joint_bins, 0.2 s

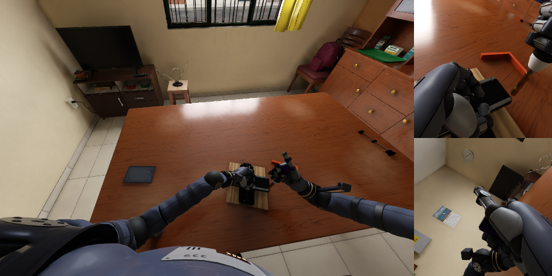R joints 58 66 -113 98 37 67 112, 376 -177 240, -34 90 27, 94 32 10, 0, tips 67 96 78, 21 33 76, 5 29 65, -11 27 59, -27 35 69. L joints 9 7 -47 95 31 -38 43, 404 -162 70, -21 -76 -62, -96 26 0, 3, tips 17 -34 106, 18 -60 108, 6 -43 74, -10 -40 66, -21 -39 60. Torso joints 747. Base. Head 9 50. Camera 126 12 693, 63 10 -77, 16 -99 0

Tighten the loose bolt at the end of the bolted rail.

144 135 119 140 130 123 130 0 128 128 128 128 128 128 128 128 128 128 128 128 128 128 128 128 128 128 130 127 126 129 8 128 128 128 128 128 128 128 128 128 128 128 128 128 128 128 125 128 128 128 128 128
